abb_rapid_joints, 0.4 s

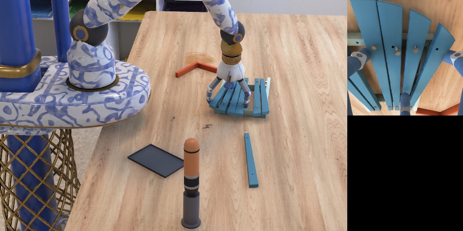R joints 15 44 31 113 -20 26 -117, 481 136 43, 1 23 -97, -80 58 12, 109, tips 0 -64 146, 55 37 145, -50 29 146. Torso joints 520. Base. Camera 420 -1568 903, -6 87 -48, 100 7 0
MoveAbsJ [14.5,44.1,31.3,112.9,-19.5,26.0,-117.4], vmax, fine, tool0;
g_MoveTo 108.8;
Set_thumb [0.0,-63.5,146.1];
Set_index [54.6,37.3,145.5];
Set_middle [-49.8,28.8,146.5];
Set_torso [519.9];
Set_base [0.0,0.0,0.0];

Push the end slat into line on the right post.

MoveAbsJ [14.7,44.1,31.4,112.7,-19.5,26.4,-117.5], vmax, fine, tool0;
g_MoveTo 80.8;
Set_thumb [0.0,-49.6,146.4];
Set_index [41.8,23.0,147.1];
Set_middle [-37.7,21.9,146.5];
